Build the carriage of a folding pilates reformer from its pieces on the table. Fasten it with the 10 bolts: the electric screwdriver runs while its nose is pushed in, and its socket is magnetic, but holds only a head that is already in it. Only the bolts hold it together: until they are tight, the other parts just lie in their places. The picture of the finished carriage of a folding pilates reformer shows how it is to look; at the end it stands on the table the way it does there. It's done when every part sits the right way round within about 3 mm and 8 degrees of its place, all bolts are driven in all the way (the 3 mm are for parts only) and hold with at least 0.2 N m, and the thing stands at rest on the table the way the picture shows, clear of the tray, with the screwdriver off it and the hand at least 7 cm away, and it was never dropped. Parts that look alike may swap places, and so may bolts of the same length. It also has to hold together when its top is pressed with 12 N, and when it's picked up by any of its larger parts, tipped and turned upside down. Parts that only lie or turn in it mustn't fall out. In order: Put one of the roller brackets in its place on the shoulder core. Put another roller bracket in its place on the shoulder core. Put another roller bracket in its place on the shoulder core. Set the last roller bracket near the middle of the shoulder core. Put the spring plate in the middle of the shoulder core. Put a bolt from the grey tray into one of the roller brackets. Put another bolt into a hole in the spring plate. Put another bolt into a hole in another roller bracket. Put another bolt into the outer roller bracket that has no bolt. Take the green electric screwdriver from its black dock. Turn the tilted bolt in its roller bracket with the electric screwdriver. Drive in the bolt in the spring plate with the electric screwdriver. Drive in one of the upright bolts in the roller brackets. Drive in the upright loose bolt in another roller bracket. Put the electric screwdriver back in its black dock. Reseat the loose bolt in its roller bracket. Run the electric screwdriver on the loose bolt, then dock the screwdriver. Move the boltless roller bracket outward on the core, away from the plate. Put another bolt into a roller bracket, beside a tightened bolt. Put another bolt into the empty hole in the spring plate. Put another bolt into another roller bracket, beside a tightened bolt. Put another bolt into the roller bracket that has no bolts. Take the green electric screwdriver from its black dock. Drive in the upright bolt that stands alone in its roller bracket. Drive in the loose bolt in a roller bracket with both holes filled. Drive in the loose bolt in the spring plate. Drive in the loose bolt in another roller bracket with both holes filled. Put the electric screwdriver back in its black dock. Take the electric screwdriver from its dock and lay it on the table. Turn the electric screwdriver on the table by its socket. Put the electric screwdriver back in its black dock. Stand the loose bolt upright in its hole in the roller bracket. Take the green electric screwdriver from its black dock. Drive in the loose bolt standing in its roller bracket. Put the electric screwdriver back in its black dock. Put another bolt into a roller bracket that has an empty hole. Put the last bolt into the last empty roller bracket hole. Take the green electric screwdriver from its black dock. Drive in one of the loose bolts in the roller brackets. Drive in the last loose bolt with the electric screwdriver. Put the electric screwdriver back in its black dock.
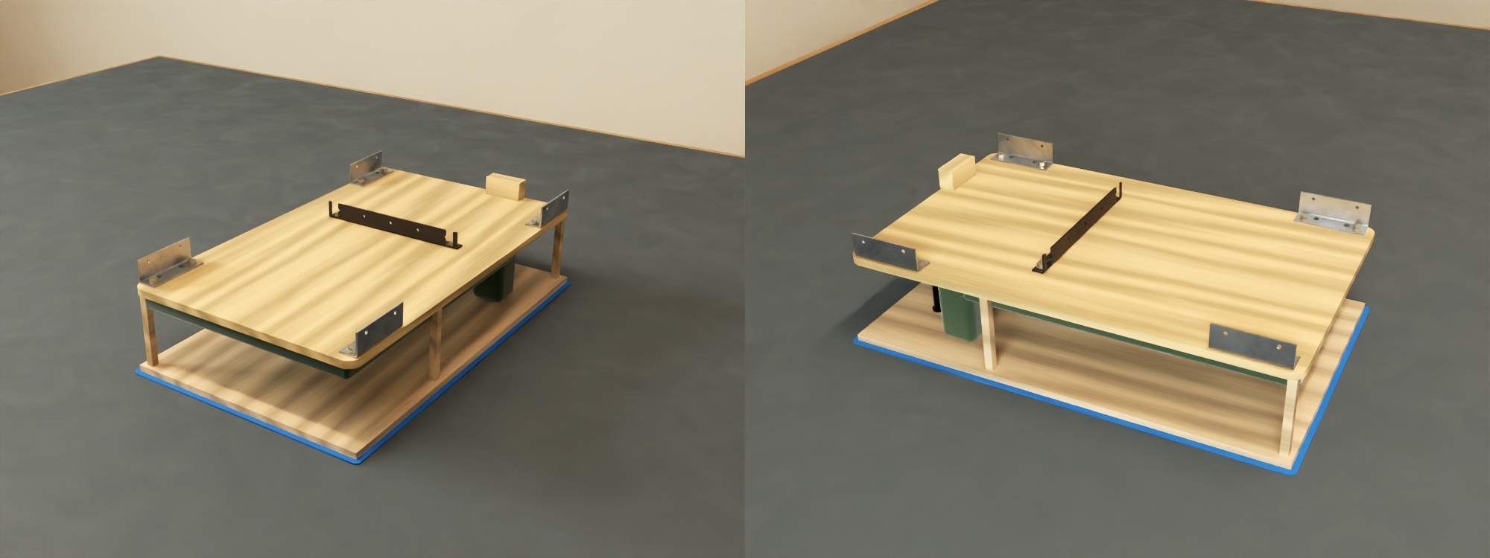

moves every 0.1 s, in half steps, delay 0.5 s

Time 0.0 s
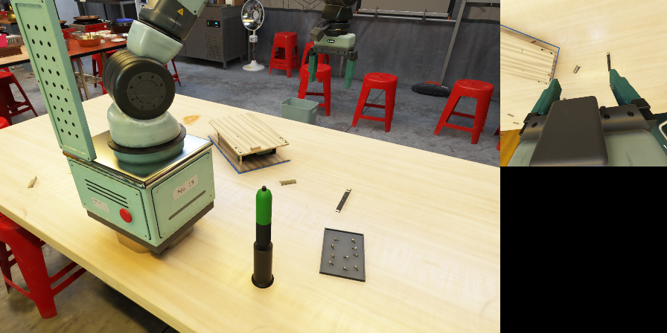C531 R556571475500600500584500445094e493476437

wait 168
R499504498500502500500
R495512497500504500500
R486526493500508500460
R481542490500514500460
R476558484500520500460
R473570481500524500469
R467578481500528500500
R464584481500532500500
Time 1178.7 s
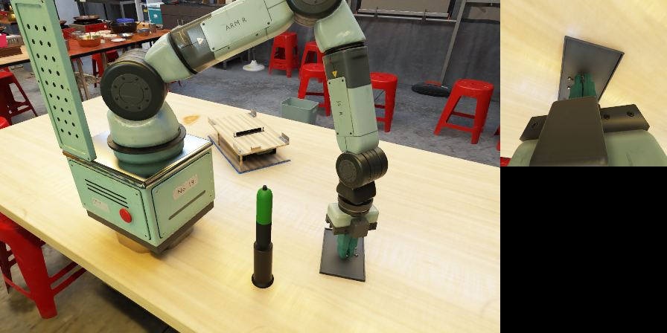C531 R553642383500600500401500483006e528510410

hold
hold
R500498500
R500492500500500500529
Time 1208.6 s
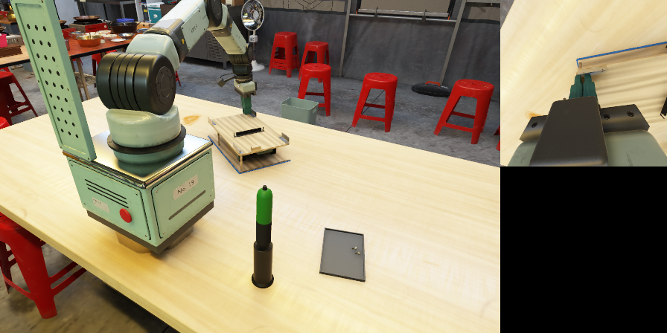C531 R497626559508600504542500409006e467524493

hold
hold
hold
hold
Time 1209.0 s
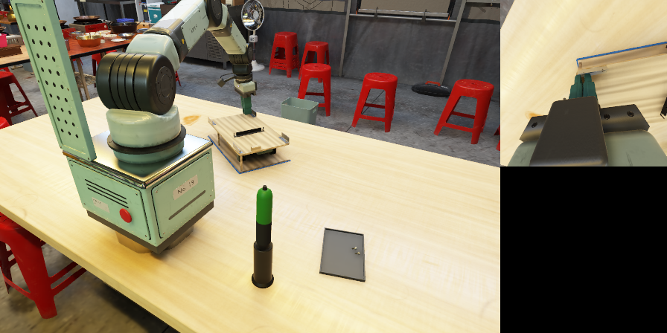C531 R497626559508600504542500409006e467524493

hold
hold
hold
R502504499500498500514
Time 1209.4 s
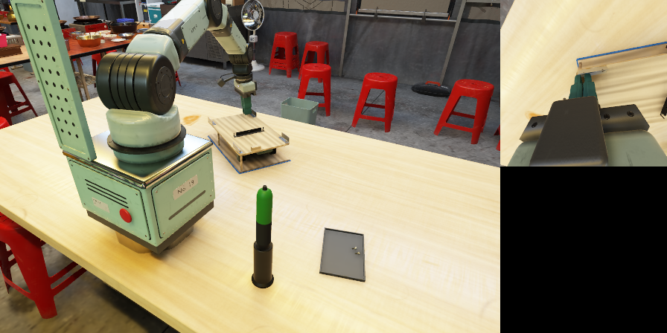C531 R497626559508600504542500409006e467524493

R502504499500498500506
R500504500500500500500
R500502500
R500502500500500500504
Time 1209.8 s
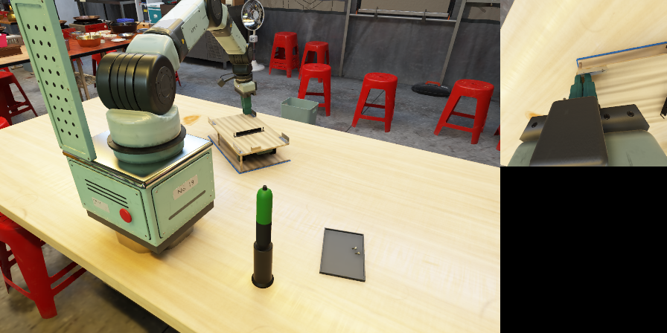C531 R497626559508600504542500409006e467524493

R499500498
R499496498500500500522
R497486497
R496476498
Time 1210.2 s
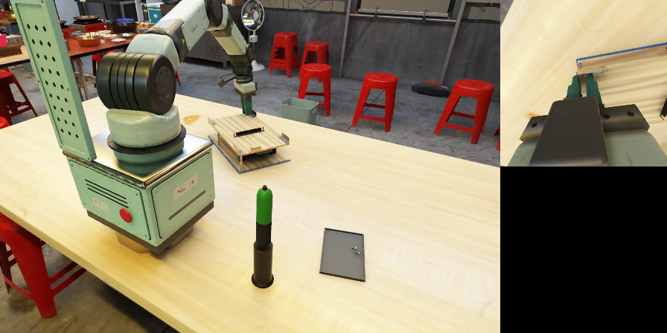C531 R497626559508600504542500409012e467524493

R496474498
R499480498
R500488500
R500496500
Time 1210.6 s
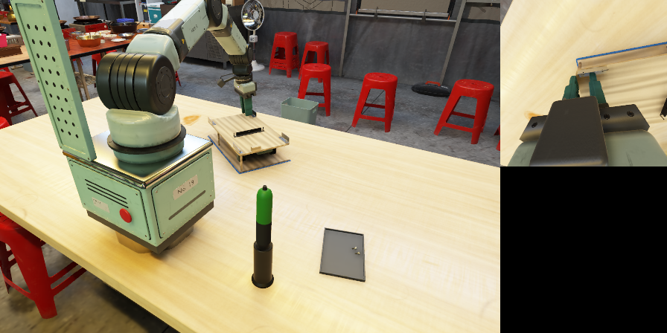C531 R497626559508600504542500409034e467523493

hold
hold
hold
hold
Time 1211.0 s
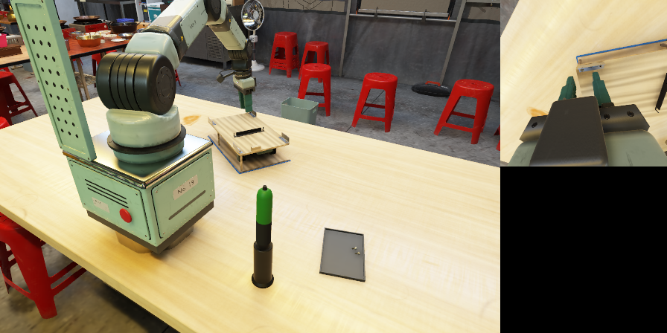C531 R497621559508600504542500409034e466519492

hold
hold
hold
hold
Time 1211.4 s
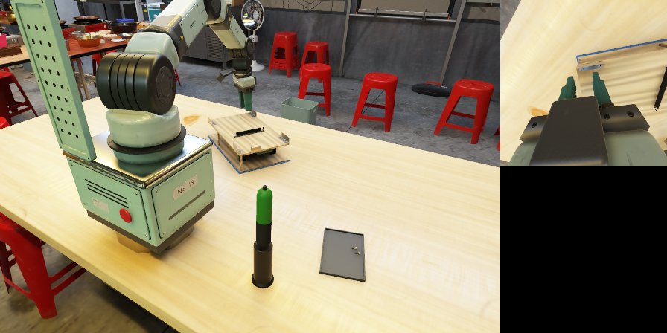C531 R497621559508600504542500409034e466519492

hold
hold
hold
hold
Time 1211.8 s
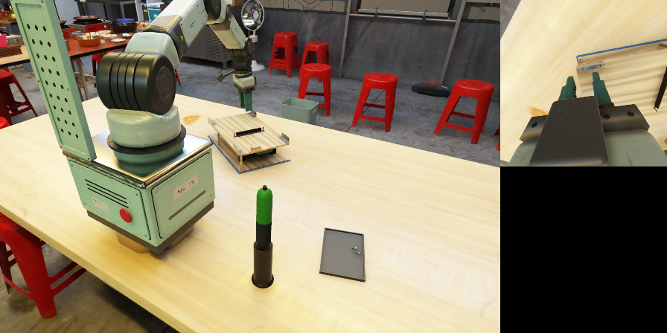C531 R497621559508600504542500409034e466519492

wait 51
R500498500
R500494500
R502486496
R505476488501498502500
R512464474503498503532
R518454460504496502500
R524450445505494503500
R529452430507492505500
R532458419508492506500
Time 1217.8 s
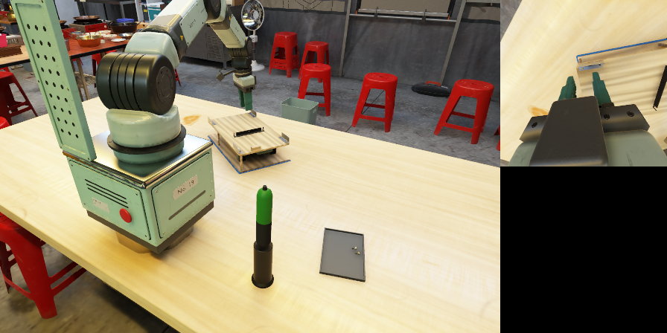C531 R497619558508600504543500410034e467517491

R534456412508492506500
R535452409507492505500
R532450409507490505500
R533450407507490505500
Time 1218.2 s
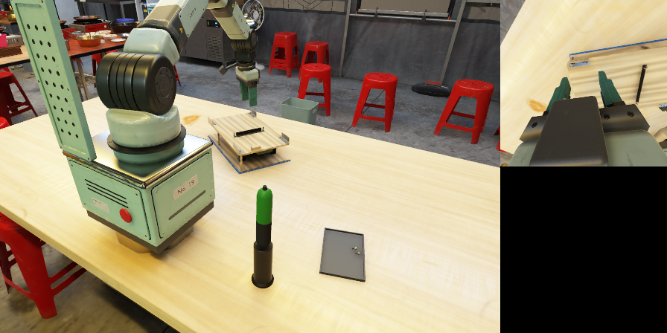C531 R501610549506600508546504411066e471502482

R537448409508492503500
R537450412505492503500
R536454413505492503500
R534456414505492503500
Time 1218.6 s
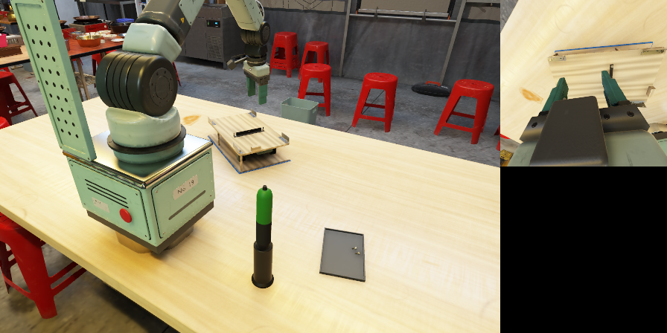C531 R508600531502599514551511415066e478487466

R539452410504492502500
R540448406503492503500
R536452405503492503500
R529460406501492502500
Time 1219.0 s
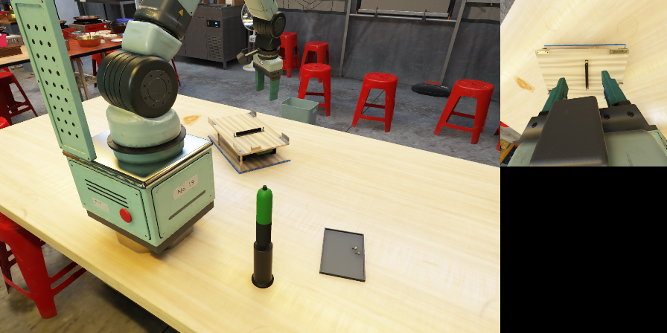C531 R516590512498598519556517419066e483476449

R520468408501492502500
R514476403500492500500
R507484396500492500500
R502494392499492498500
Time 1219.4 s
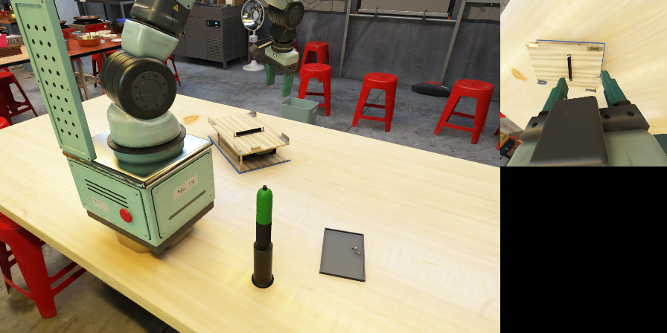C531 R524579493495597523560521423066e483469433

R500502391499492498500
R500506388497492500500
R500506391496492498500
R497504391496492498500
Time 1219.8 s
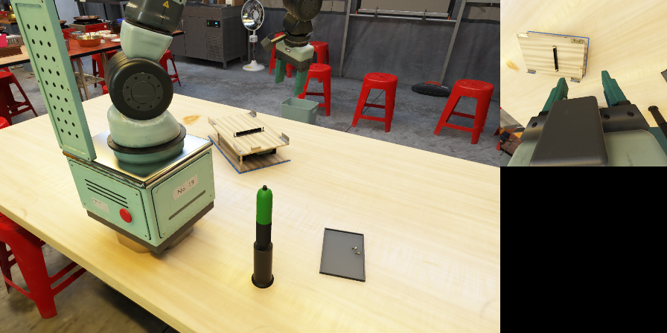C531 R528573473494597524565522427066e479464422

R494502393496492498500
R493500392493492498500
R493498395492492497500
R491498396492492497500
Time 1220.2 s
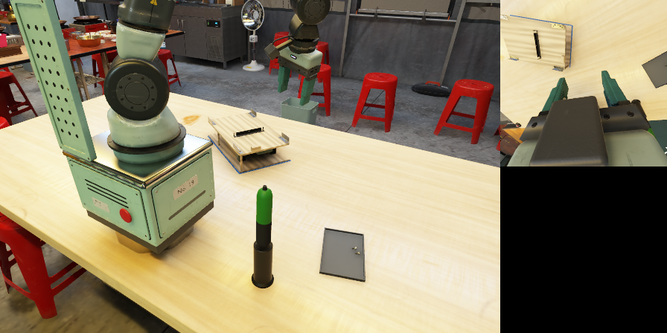C531 R528573450493597523569521431066e475462414

R487500394492492497500
R480506395492492497500
R472512397492492497500
R464516398489492496500
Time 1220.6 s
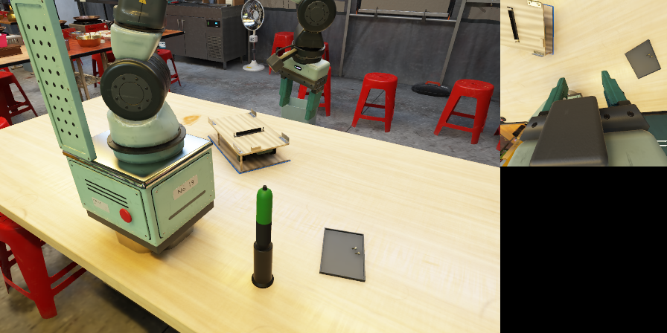C531 R527574427494598519573517434066e471460408

R456518401489492496500
R451518405489492496500
R451520407489494496500
R455518412489494496500
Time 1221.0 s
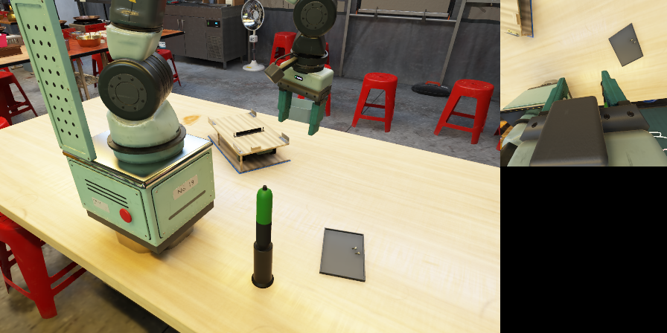C531 R524574405496599514577512438066e468460404

R461514422490494498500
R470508438493494498500
R479506457494496500500
R486504475
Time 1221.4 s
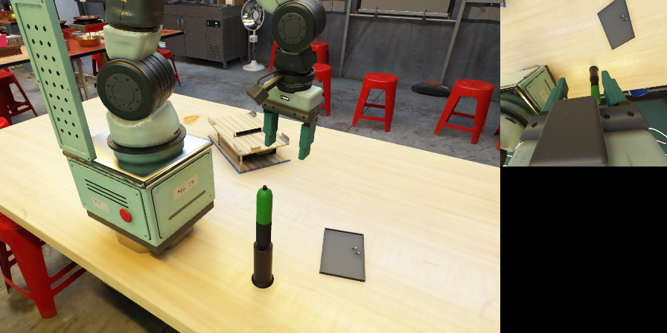C531 R515578385498600507581506442066e465459401

R494502487497500500500
hold
hold
hold
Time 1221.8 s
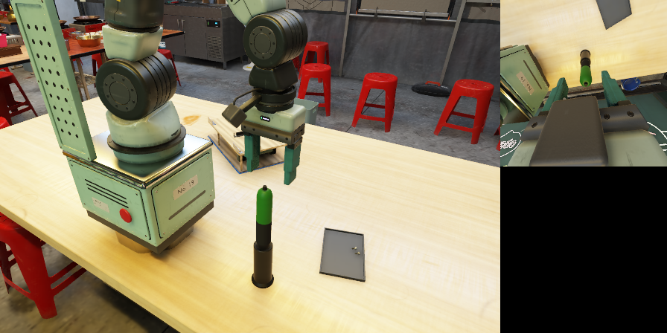C531 R508581370500600501584501445066e464459398

hold
hold
hold
hold
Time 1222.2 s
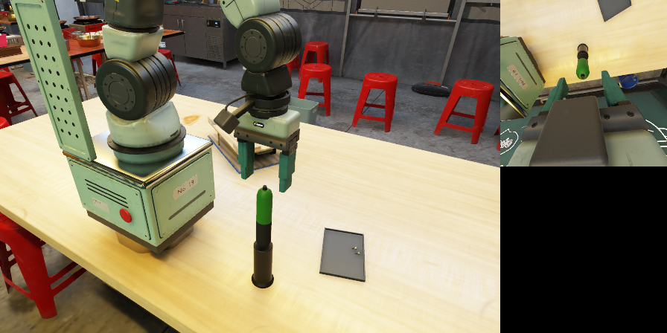C531 R506581368500600500584500445066e464459398

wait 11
R500504500500500500484
R498512501
R497526500
R497542500
R499556498
R497566500
R497562500
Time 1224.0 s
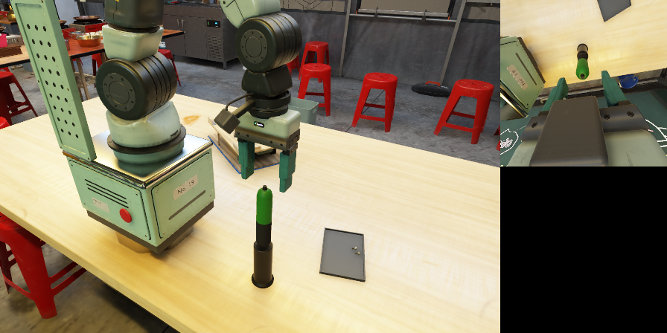C531 R506581368500600500584500445065e465459398

R500554503
R501540502
R503524500
R502512499
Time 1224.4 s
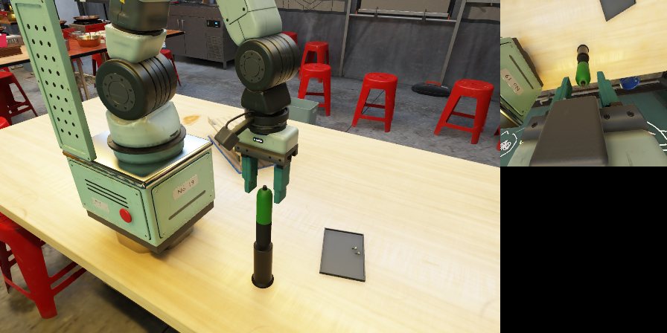C531 R506591367500600500584500445050e475463393

hold
hold
R500500500500500500460
R500500500500500500460
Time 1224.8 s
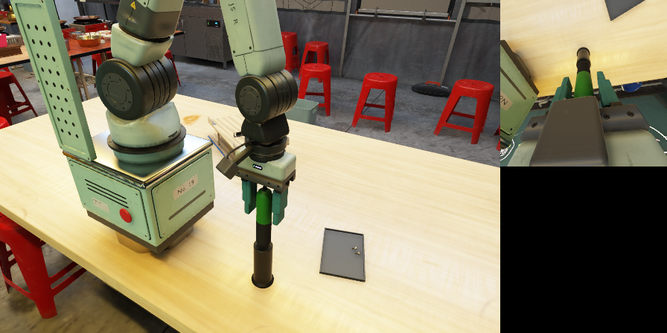C531 R506601368500600500584500445050e483467388

R500500500500500500460
R500500500500500500460
R500500500500500500469
hold
hold
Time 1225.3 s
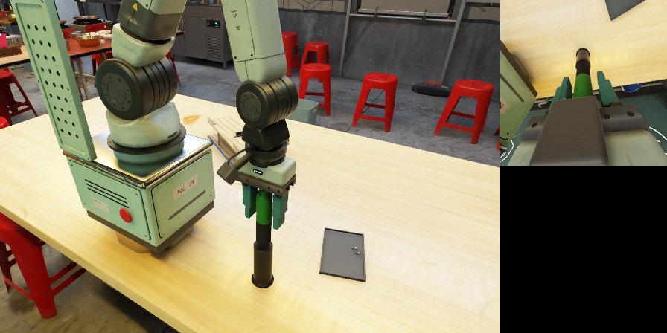C531 R506602368500600500584500445050e484468387

hold
hold
hold
hold
hold
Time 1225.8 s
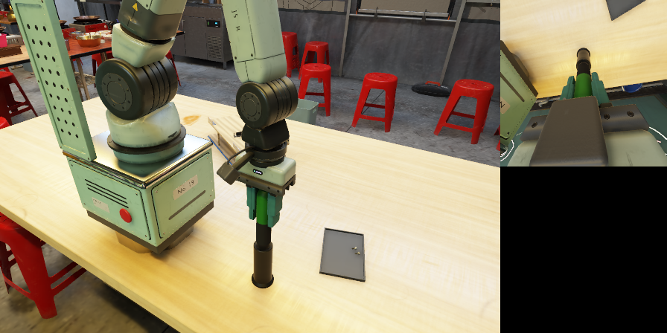C531 R506602368499600500584501445030e484468387

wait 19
R502498499
R500494500
R500488500
R498476501
R498462501
R499446498
R502434496
R502424499
R504422507501498502500
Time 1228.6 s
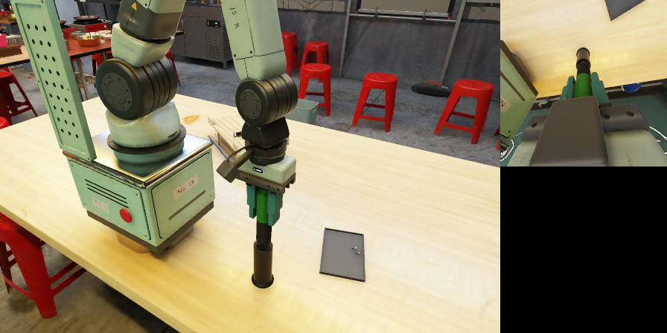C531 R506600368500600500584500445030e481466389

R503432521501496502500
R501448541503494503500
R500464567502490506500
R500476585507488508500
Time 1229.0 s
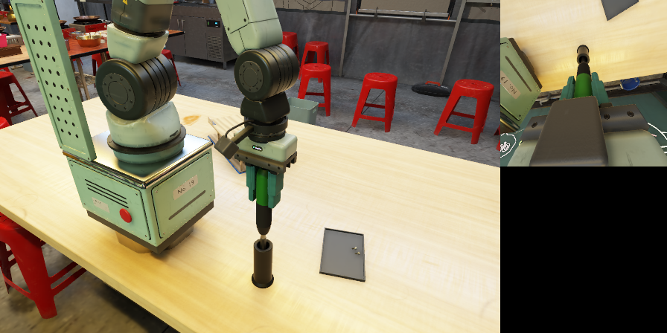C531 R506587368500600500584500446030e470461396

R502486599506486510500
R503492606506486510500
R501496608508484509500
R500498606507484508500
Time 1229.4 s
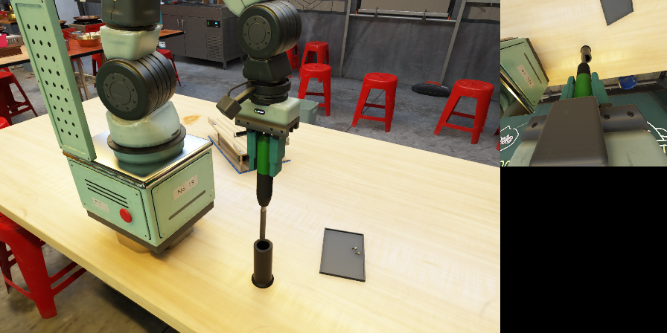C531 R506576376497600501586503449030e458458402

R504500608507486508500
R510500608507484508500
R515500609508484506500
R517500605508486506500
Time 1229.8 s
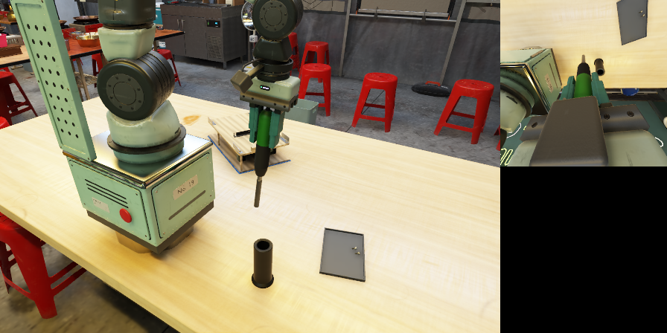C531 R506574397490599504591511459030e456457405

R518504606508486506500
R517504607507484505500
R517502605505484503500
R516498606507486502500
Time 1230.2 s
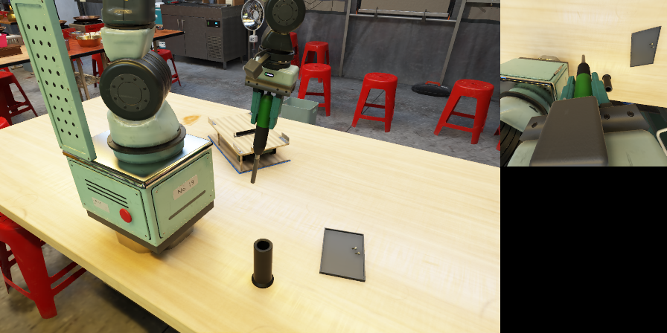C531 R508574419485599507594517470030e460458409

R517496605507486502500
R516496603506484500500
R513498600504484499500
R506500598504486499500e536518529
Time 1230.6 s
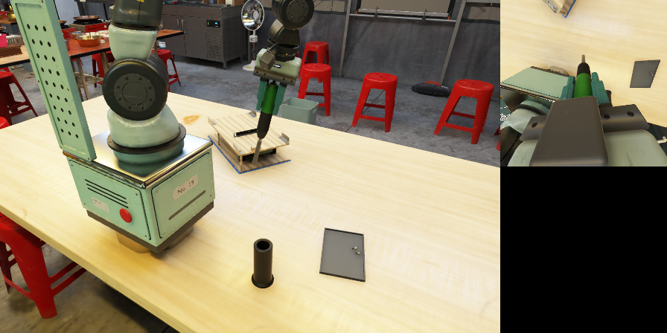C531 R511574441480598509596521481030e469460414

R499502605504486499500
R493502607505486496500
R484502607503484495500
R479502606503484495500
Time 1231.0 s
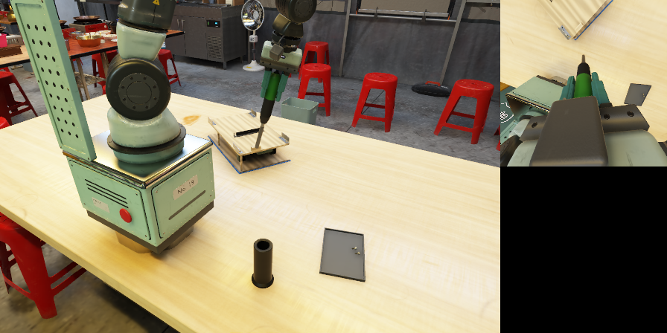C531 R514574462478597510597522493030e476463421

R480502605502484496500
R483500605500486494500
R484500607502486493500
R486498608501484492500
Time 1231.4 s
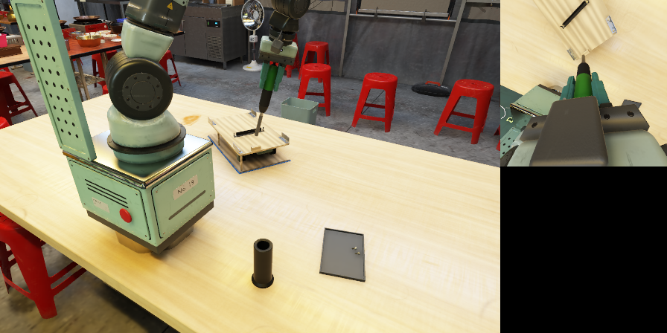C531 R512575485480597509598520504030e482468429

R486500608501484492500
R486502605501486492500
R487502601499486490500
R486498600496484490500
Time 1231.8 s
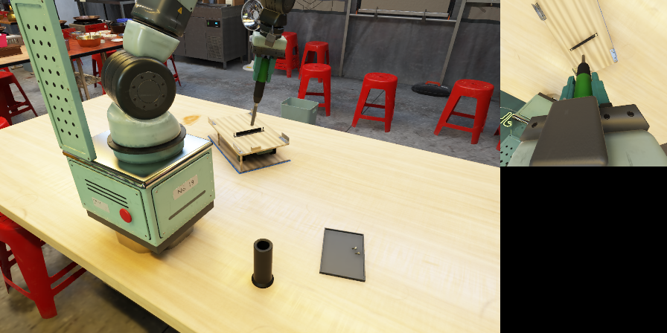C531 R508575507483598508598516515030e485473442

R484498597496484490500
R482500595499486490500
R484502591499486490500
R486504587498486491500
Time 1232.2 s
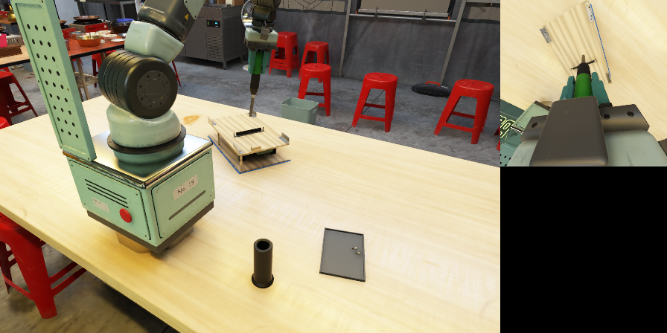C531 R505576529488599505596510525030e485482457

R489506573498488491500
R496508554499492493500
R499512533
R500514518499498498500
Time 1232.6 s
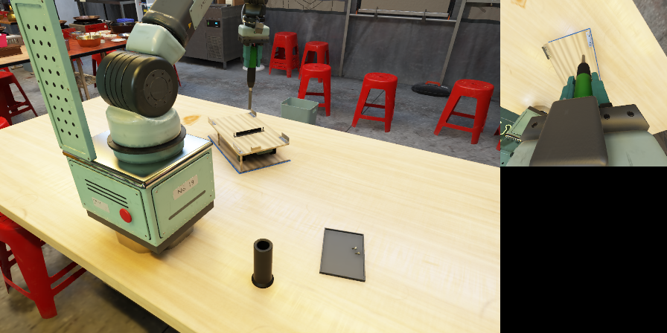C531 R501576549495600502593504536030e482495472

R499510508
R500508503
hold
hold
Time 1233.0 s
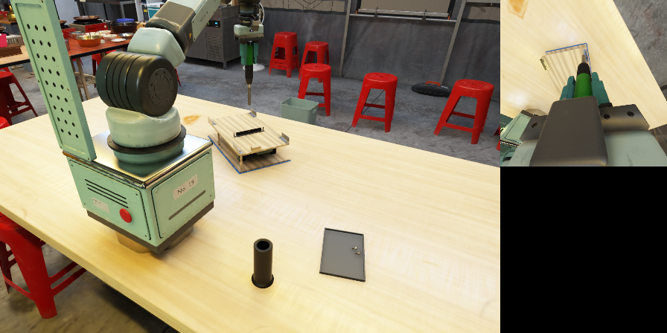C531 R500578560500600500591500542030e479508482

hold
hold
hold
hold
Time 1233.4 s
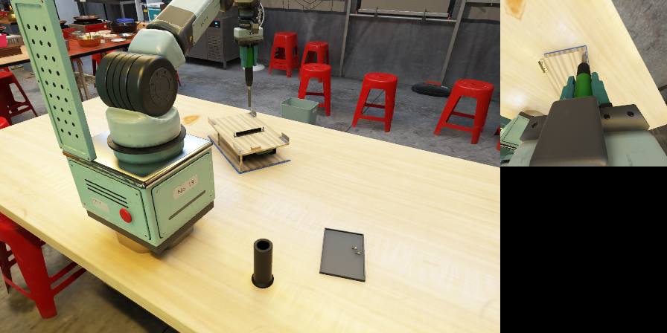C531 R499580562500600500591500542030e478510484

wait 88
R499504498
R497510497
R499516498
R499518498
R500518500
R500512500
R500506500
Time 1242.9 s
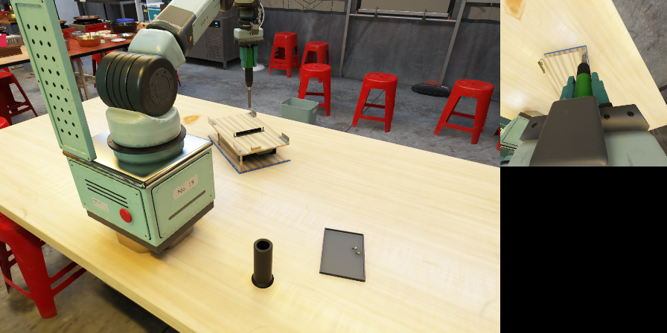C531 R499581561500600500591500542030e478510484

R499502498
hold
hold
R499500498500500500500
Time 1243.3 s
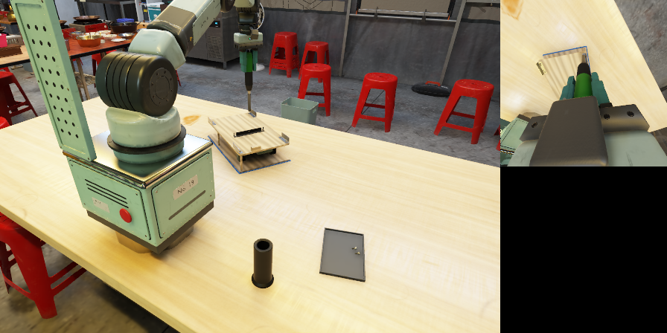C531 R499585561500600500591500542030e479511484

hold
hold
R498496501
R500494500
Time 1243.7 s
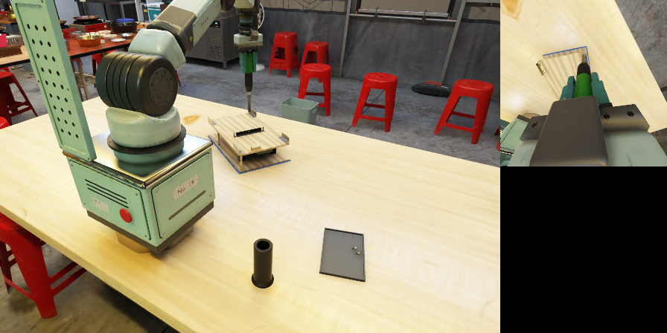C531 R499585561500600500591500542030e479510484

R503492503
R505494503
R504496502
hold
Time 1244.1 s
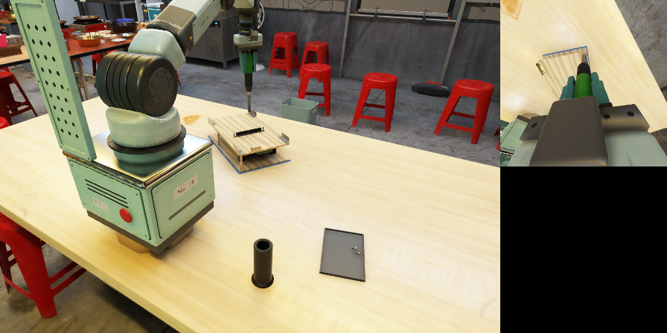C531 R499585561500600500591500542030e479510484

hold
hold
hold
hold
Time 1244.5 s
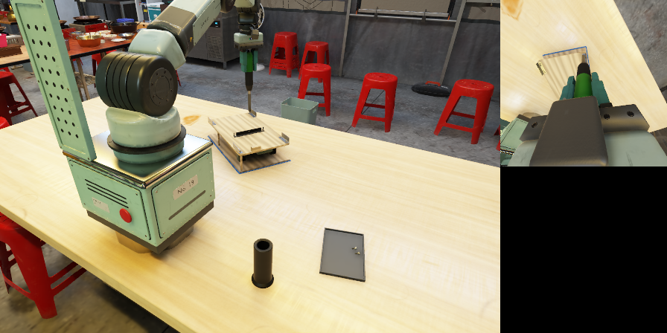C531 R499584561500600500591500542030e479511484

hold
hold
hold
hold
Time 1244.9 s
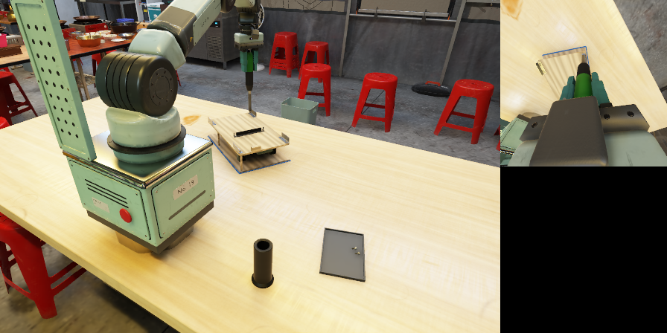C531 R500584561500600500591500542030e479511484

hold
hold
hold
hold
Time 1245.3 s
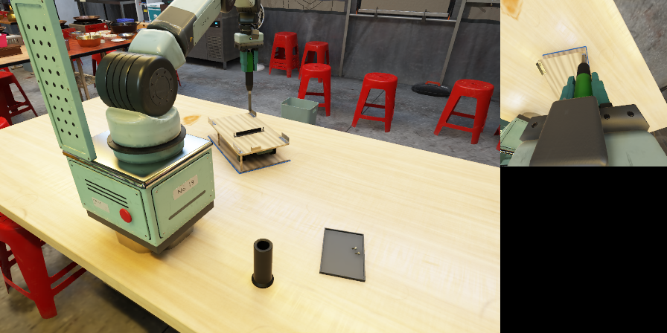C531 R500584561500600500591500542030e479511484

hold
hold
hold
hold
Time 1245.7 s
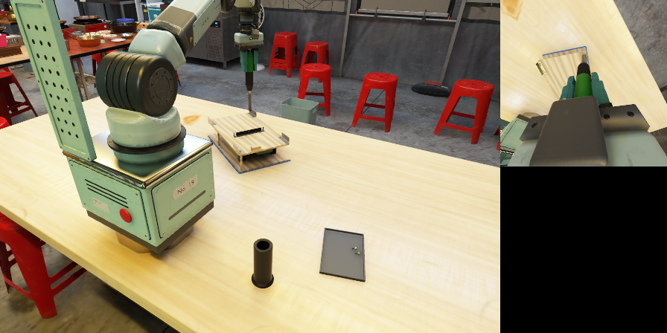C531 R500584561500600500591500542030e479511484

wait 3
R500500500
R501504502
R503508500
R502512499
R500514500
R500516500
hold
hold
R500510500
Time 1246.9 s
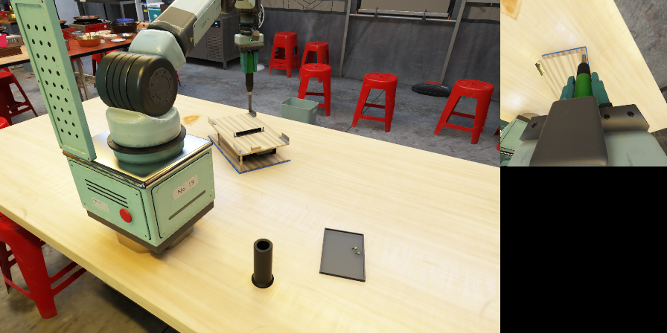C531 R500586561500600500591500542030e479511484

hold
hold
hold
hold
